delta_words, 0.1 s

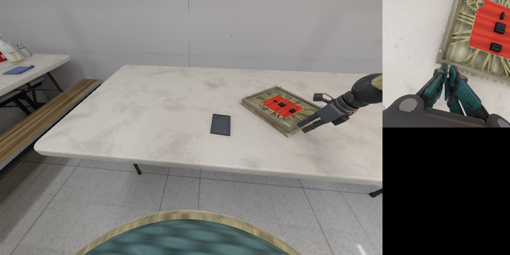R 496 427 445, -17 94 30, 87 0 49, 6. Base. Head 6 44. Camera 1263, 0 70 71, 100 0 0

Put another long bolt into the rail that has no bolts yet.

R left 2 down 5 away 3 tipaway 0 close 6 B500500500
